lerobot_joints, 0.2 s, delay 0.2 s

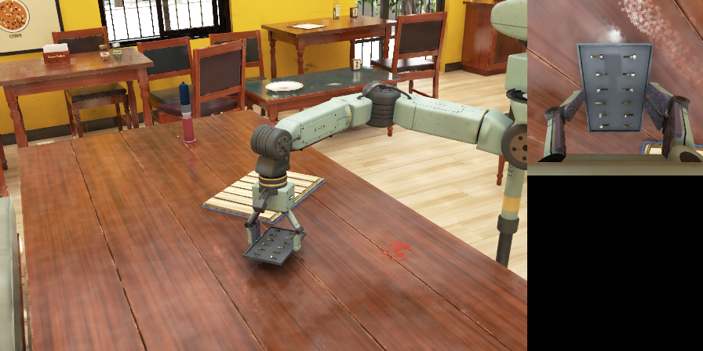R joints 61 97 -92 83 -83 88 -19, 781 -195 45, 1 0 -100, 65 -76 1, 96. Torso joints 594. Base. Camera 1225 836 690, -35 -85 -39, -92 40 -5
{"j1.pos": 60.9, "j2.pos": 97.1, "j3.pos": -92.3, "j4.pos": 82.8, "j5.pos": -82.7, "j6.pos": 88.4, "j7.pos": -18.8, "grip.pos": 80, "t1.pos": 593.6, "forward.pos": 0.0, "left.pos": 0.0, "turn_left.pos": 0.0}

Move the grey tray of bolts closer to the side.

{"j1.pos": 62.8, "j2.pos": 96.2, "j3.pos": -93.3, "j4.pos": 82.3, "j5.pos": -83.7, "j6.pos": 87.7, "j7.pos": -20.9, "grip.pos": 71, "t1.pos": 593.9, "forward.pos": 0.0, "left.pos": -0.2, "turn_left.pos": 0.0}
